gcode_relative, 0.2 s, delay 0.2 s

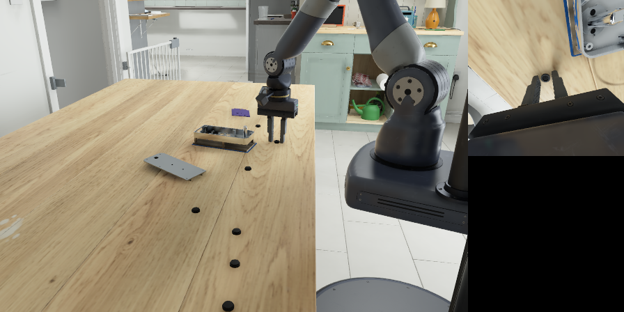R 428 -81 16, 0 0 -100, 99 12 0, 25. Base. Camera -5 991 429, 44 -81 -38, -88 -47 0

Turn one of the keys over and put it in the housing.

G91 G1 X0.6 Y0.1 Z-0.3 A0.0 B0.0 C0.0 S21.7
